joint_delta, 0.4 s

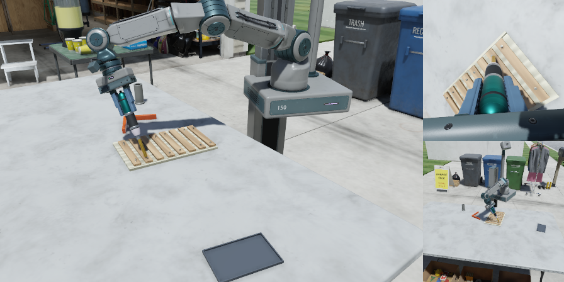R joints 64 67 -44 51 61 94 101, 255 -620 160, 36 27 -89, -28 -88 -38, 30. Torso joints 510. Base. Camera 1304 -560 556, -88 17 -44, 20 98 0

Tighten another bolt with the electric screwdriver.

R387457428570452423524470 T499
